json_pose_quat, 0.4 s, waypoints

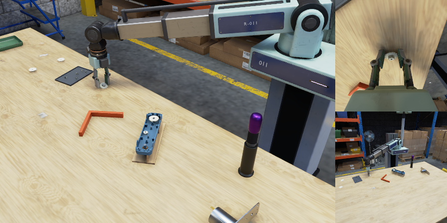R 459 -633 19, 1 0 -100, -99 14 0, 35. Base. Camera 1169 420 753, -59 -56 -58, -69 73 0
{"arm": {"position": [0.459, -0.633, 0.019], "rotation": [0.004, -0.656, 0.755, 0.000], "gripper": 0.035}, "base": [0.000, 0.000, 0.000]}

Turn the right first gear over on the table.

{"arm": {"position": [0.459, -0.633, 0.016], "rotation": [0.002, -0.656, 0.754, -0.001], "gripper": 0.032}}
